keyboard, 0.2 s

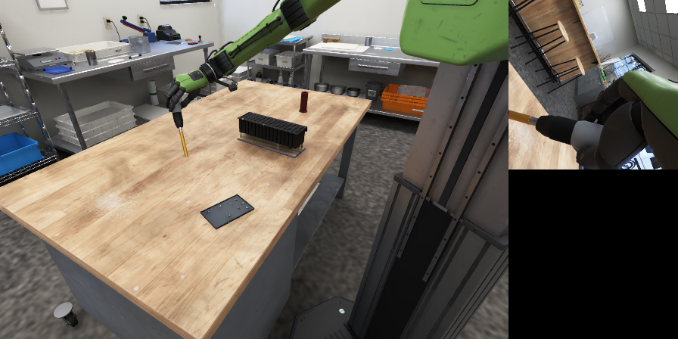R -258 319 878, -65 76 -2, -44 -39 -81, 26, tips 15 23 124, 24 65 126, 6 64 125, -10 43 55. Base. Camera 606, 0 54 84, 100 0 0

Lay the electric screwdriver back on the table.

> d1 f3 x15
